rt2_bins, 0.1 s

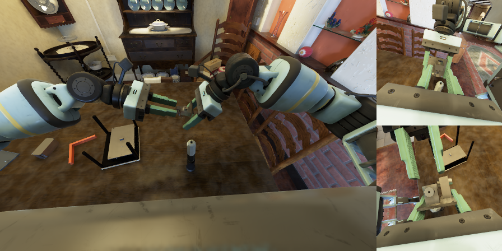R 431 -18 324, 0 63 -77, 100 -1 -1, 58. L 426 25 379, -1 -94 -35, -100 1 0, 34. Base. Camera 142 -5 633, 64 -4 -77, -6 -100 0

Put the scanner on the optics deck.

0 128 128 128 128 128 128 144 128 122 126 128 128 128 176 128 128 128
